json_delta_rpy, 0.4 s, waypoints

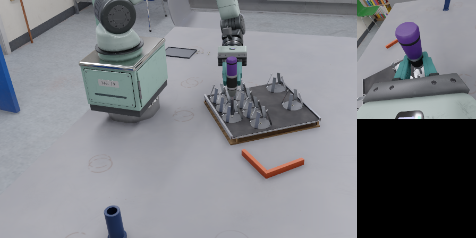R 379 -7 166, 21 -84 -49, -97 -24 0, 33. Camera 714 -1230 812, -34 78 -52, 93 36 -7

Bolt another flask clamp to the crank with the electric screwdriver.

{"arm": {"position": {"x": -0.3, "y": 1.0, "z": -5.0}, "grip": 0.00}}
